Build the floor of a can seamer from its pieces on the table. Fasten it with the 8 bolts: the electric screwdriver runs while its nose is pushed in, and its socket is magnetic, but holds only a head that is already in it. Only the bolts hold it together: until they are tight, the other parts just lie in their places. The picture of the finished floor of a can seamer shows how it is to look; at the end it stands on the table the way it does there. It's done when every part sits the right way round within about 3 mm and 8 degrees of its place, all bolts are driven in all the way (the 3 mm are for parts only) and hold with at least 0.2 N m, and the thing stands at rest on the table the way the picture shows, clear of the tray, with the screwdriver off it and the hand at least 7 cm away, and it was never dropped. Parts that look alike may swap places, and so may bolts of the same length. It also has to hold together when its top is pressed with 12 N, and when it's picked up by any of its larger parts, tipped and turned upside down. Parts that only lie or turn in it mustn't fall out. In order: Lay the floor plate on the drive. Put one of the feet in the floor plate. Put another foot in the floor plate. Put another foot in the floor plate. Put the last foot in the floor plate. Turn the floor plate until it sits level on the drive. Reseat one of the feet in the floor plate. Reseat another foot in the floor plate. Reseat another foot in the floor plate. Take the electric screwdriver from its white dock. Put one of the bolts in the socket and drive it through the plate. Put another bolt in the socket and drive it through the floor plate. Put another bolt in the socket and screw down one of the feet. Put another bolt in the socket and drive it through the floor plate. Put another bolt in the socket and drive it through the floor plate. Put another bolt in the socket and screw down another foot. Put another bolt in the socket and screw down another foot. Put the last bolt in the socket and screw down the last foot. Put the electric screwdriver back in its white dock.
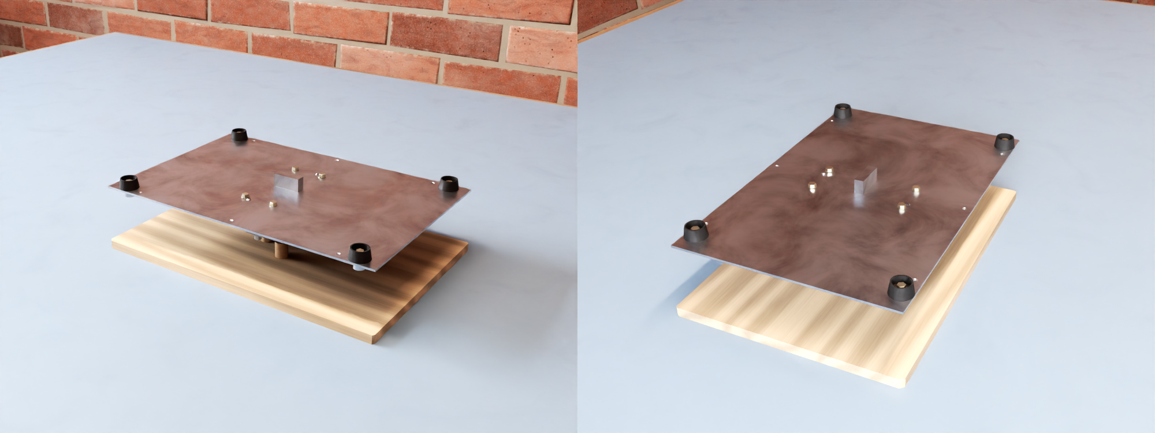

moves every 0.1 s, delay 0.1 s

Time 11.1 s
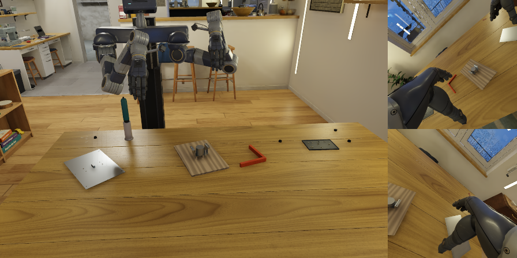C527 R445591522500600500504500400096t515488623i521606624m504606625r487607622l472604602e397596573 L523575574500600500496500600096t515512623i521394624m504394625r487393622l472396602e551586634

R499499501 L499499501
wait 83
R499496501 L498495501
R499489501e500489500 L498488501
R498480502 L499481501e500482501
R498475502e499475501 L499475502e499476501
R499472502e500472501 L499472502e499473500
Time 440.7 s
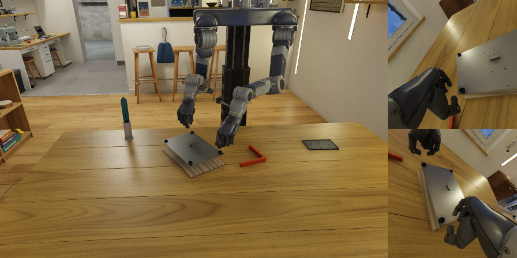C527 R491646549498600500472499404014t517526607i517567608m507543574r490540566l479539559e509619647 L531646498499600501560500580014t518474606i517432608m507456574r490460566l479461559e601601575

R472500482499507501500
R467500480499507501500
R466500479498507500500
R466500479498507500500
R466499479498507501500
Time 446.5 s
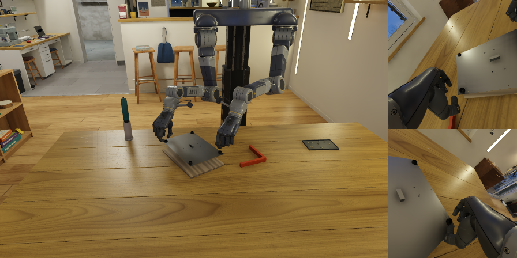C527 R464654527497600496452495412014t517526607i517567608m507543574r490540566l479539559e522624612 L531646498499600501560500580014t518474606i517432608m507456574r490460566l479461559e601602575

hold
hold
R501499500
hold
hold
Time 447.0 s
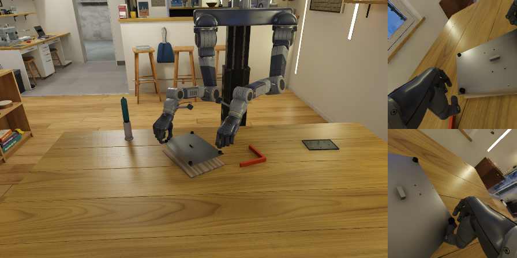C527 R464655527497600496452495412014t517526607i517567608m507543574r490540566l479539559e522624612 L531646498499600501560500580014t518474606i517432608m507456574r490460566l479461559e601602575

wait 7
Rt500505500i500495500
hold
Ri501494500
Rt500502500i501494500
Rt500502500i501494500
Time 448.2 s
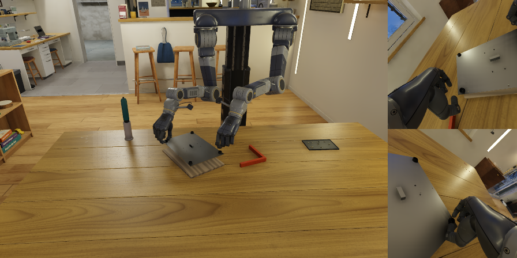C527 R464655527497600496452495412006t517531607i518561608m507543574r490540566l479539559e522624612 L531646498499600501560500580014t518474606i517432608m507456574r490460566l479461559e601602575

Ri500494500
Ri500499499
Rt501501499i501497498m500500498r500500499l500500499
Rm500500497r500500497l500500498
Rt500502498i500496498m500500497l500500497
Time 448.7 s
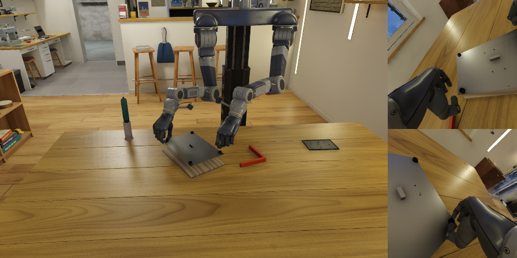C527 R464655527497600496452495412004t518532607i519558608m507543573r490540565l479539558e522624612 L531646498499600501560500580014t518474606i517432608m507456574r490460566l479461560e601602575

Rm500500497r500500497
Rm500500497r500501498l500501498
R501498501r500501498
R501494501i501496498
R501490501e503500494
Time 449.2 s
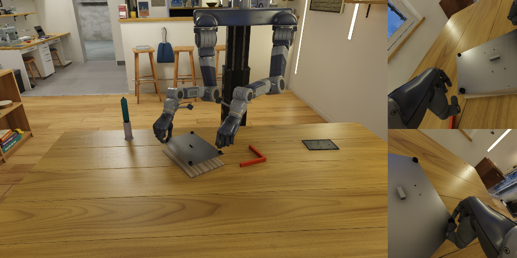C527 R464654527497600496452495412004t518532607i518558608m507543569r490541561l479540555e522624612 L531646498499600501560500580014t518474606i517432608m507456574r490460566l479461560e601602575

R501492501m500500499
Rr500500499
hold
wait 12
Rt499502499
hold
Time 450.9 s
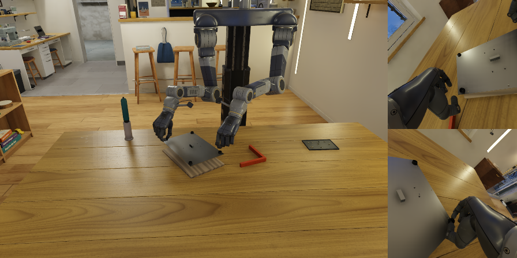C527 R464652527497600496452495412004t518532607i519558608m507543568r490541560l479540555e523624611 L531646498499600501560500580014t518474606i517432608m507456574r490460566l479461560e601602575

R499501502
R497504503502500499500
R497505503
R499504501501500500500
R500503501t500501499i500498499
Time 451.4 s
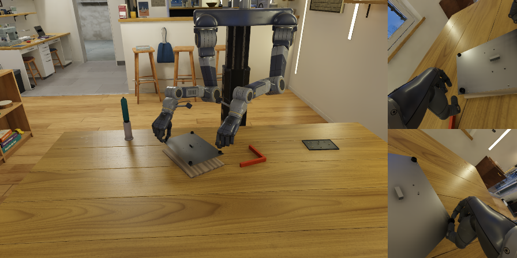C527 R463654528498600498452497412004t517532607i519558609m507543568r490541560l479540555e523624610 L531646498499600501560500580014t518474606i517432608m507456574r490460566l479461560e601602575

Rt500499500i500501500
Rt500498500i500502500
Rt500496500i500503500
Rt500495500i500504500
Rt500495501i499508500m500500503r500500502l500500502
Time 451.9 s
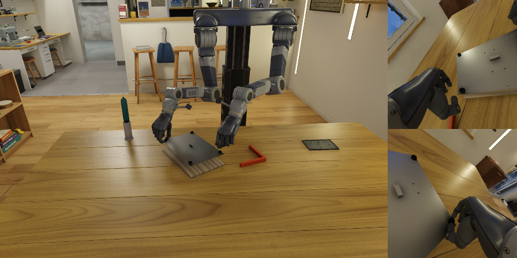C527 R463655528498600498452498412008t517529607i518561609m507543568r490541560l479540555e523624610 L531646498499600501560500580014t518474606i517432608m507456574r490460566l479461560e601602575

Rt500498499i499507499m500500504r500499503
Rm500500505
Rr500499503l500500502
Rr500500503l500499502
R500493502l500499502
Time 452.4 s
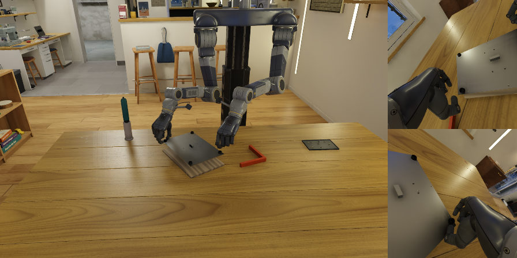C527 R463655528498600498452498412015t517526606i517568608m507543573r490540564l479540558e523624610 L531646498499600501560500580014t518474606i517432608m507456574r490460566l479461560e601602575

R499483504m499500501
R498478506i500499500
R496480509
R497487507
R499494504
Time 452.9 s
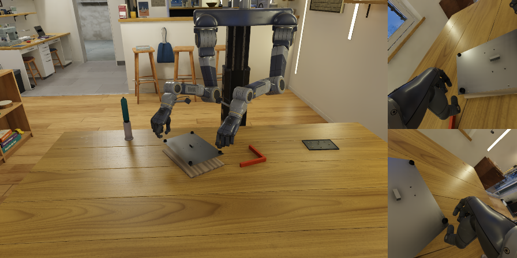C527 R461647530498600498452497412014t517526606i517567608m506543574r490540566l479539559e523623607 L531646498499600501560500580014t518474606i517432608m507456574r490460566l479461560e601602575

hold
hold
hold
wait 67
R500492500
R500481500
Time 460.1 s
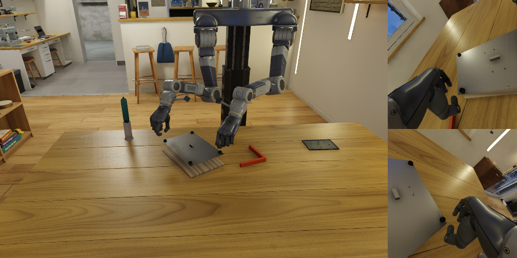C527 R461645530498600498452497412014t517526606i517567608m506543574r490540566l479539559e523623606 L531646498499600501560500580014t518474606i517432608m507456574r490460566l479461560e601602575

R495471495498499505500
R488465488496498512500
R482463485495499516500
R479463485494500518500e502494482
R478462488494500518500
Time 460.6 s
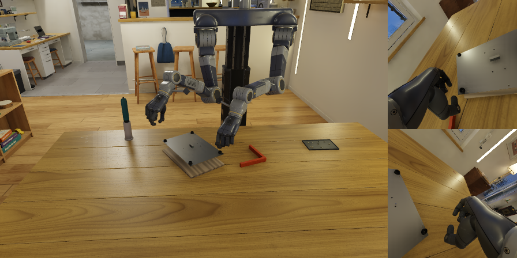C527 R452627524477597491456481412014t517526606i517567608m506543574r490540566l479539559e523621597 L531646498499600501560500580014t518474606i517432608m507456574r490460566l479461560e601602575

R477461491494501518500
R475461495494503519500
R475462498495504519500
R475462501495504518500
R475462503495505518500
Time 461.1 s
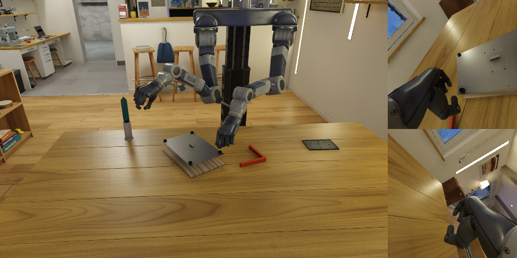C527 R437606521445582485462459417014t517526606i517567608m506543574r490540566l479539559e522619591 L531646498499600501560500580014t518474606i517432608m507456574r490460566l479461560e601602575

R476462506495506518500
R477463509495506518500
R477463513495507518500
R477463516495507518500
R478463518495507518500
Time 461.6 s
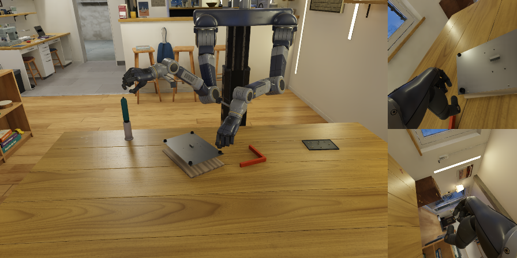C527 R423585526420558487469440426014t517526606i517567608m506543574r490540566l479539559e519618589 L531646498499600501560500580014t518474606i517432608m507456574r490460566l479461560e601602575

R480464520495507518500
R481464522496508518500
R482465525496508519500
R484466527496507520500
R486467529497506521500
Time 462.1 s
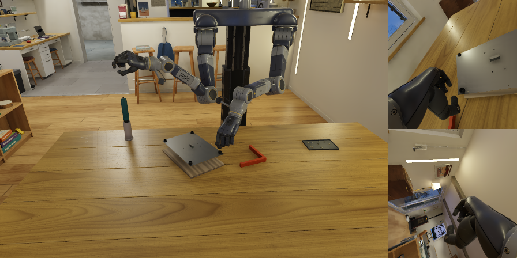C527 R411565538404526496483426435014t517526606i517567608m506543574r490540566l479539559e516618590 L531646498499600501560500580014t518474606i517432608m507456574r490460566l479461560e601602575

R489468530498506523500
R492470532498505525500
R496476533500502526500
R501484533503500526500
R505496532507497524500
